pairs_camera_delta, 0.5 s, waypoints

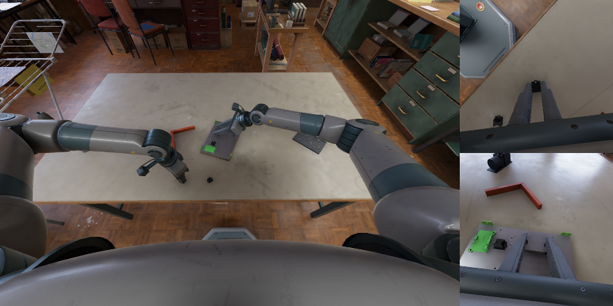R -65 -121 804, -73 15 67, 32 -79 52, 41. L -215 114 676, 0 55 83, -81 -49 33, 18. Base. Head -1 56. Camera 645, 0 -55 -84

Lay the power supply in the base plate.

R: position x=+0 y=+1 z=+3 grip=-2 | L: position x=+0 y=+0 z=+0 rotation rx=+0.1 ry=+0.0 rz=+0.0 grip=-2 | base forward=+0 left=+0 turn_left=+0.0 | head pan=-0.1 tilt=+0.0
